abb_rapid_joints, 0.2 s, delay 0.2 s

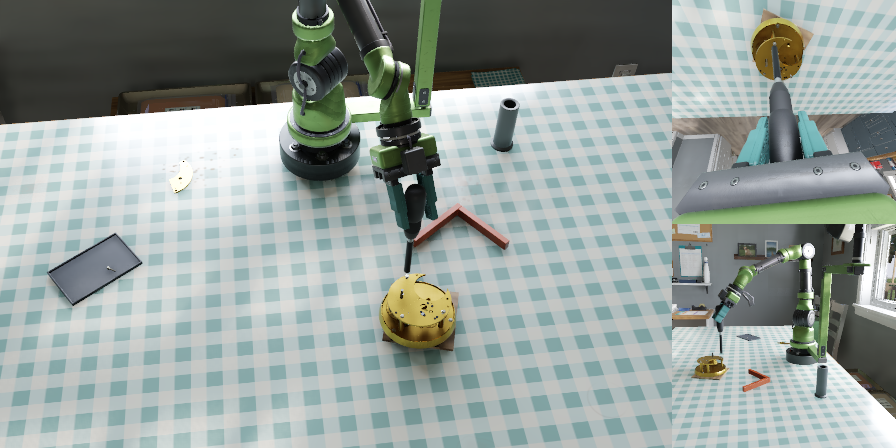R joints -48 -5 -30 120 -16 35 -3, 404 118 1001, 55 16 -82, -28 96 0, 39. Camera 1229 -98 1974, -64 7 -76, 11 99 0
MoveAbsJ [-48.3,-5.1,-30.1,119.7,-15.8,34.7,-2.8], vmax, fine, tool0;
g_MoveTo 39.2;

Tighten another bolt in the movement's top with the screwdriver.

MoveAbsJ [-48.4,-4.8,-30.5,120.0,-14.6,33.9,-3.9], vmax, fine, tool0;
g_MoveTo 29.1;
